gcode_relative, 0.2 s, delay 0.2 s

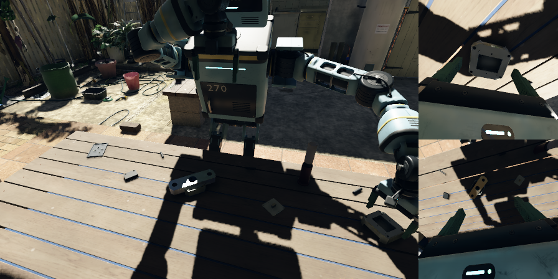R 431 33 455, 0 0 -100, 0 100 0, 110. L 509 608 56, 0 0 -100, -81 -59 0, 110. Base. Camera 1108 221 690, -79 -26 -55, -28 96 -4

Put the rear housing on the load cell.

T2 G91 G1 X-0.4 Y0.1 Z-13.0 A0.0 B0.0 C0.0 S105.0
